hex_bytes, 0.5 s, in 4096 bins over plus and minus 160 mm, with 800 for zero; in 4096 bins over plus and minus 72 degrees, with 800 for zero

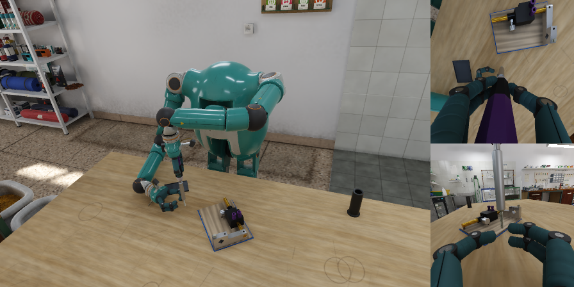R -224 840 899, 84 0 -54, -54 0 -84, 17, tips 0 -18 129, 12 16 131, -12 16 131. L -199 665 883, 2 100 0, 10 0 -99, 16, tips 0 16 145, 12 -16 146, -12 -19 146. Base. Camera 906, -5 53 85, 100 9 0

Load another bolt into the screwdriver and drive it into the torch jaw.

7C182562399B6627BBDE0800800800800800800800800800A63ACD77F7FF8007F3FD7800800800800800800800800800800800800
